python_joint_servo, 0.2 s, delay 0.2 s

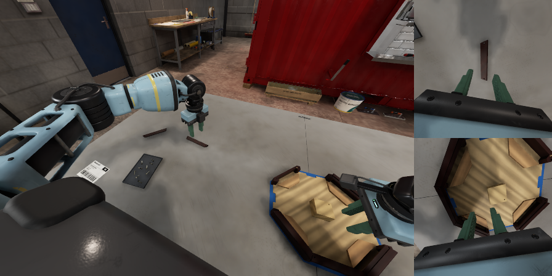R joints 139 55 -117 120 -89 74 147, 455 -262 104, 6 -1 -100, 99 9 5, 33. L joints 117 38 -91 75 -92 86 106, 616 275 83, 0 0 -100, 94 -35 0, 45. Torso joints 362. Base. Head 25 45. Camera 204 34 506, 65 30 -70, 42 -91 0
right.servo_j([2.431, 0.960, -2.040, 2.098, -1.557, 1.288, 2.573])
right.gripper.move(0.033)
left.servo_j([2.033, 0.668, -1.591, 1.305, -1.608, 1.501, 1.853])
left.gripper.move(0.045)
torso.move(0.362)
base.move(0.000, 0.000, 0.000)
head.move(0.429, 0.778)

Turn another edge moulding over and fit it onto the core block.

left.servo_j([1.990, 0.648, -1.595, 1.273, -1.630, 1.464, 2.078])
head.move(0.428, 0.778)
